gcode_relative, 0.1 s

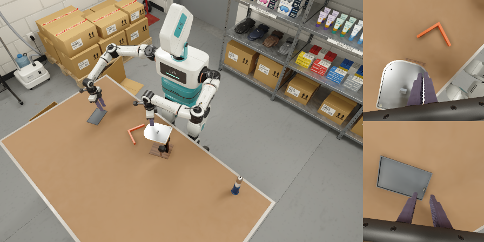R 402 -499 40, -7 16 -98, -92 -40 0, 36. L 416 11 220, 0 0 -100, -78 -63 0, 5. Base. Camera 1201 757 1615, -51 -34 -79, -55 84 0

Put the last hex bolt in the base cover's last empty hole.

T1 G91 G1 X0.5 Y-1.2 Z-1.5 A-0.9 B-0.4 C-0.2 S7.6
T2 G91 G1 X0.0 Y0.0 Z0.0 A0.0 B0.0 C0.0 S0.0
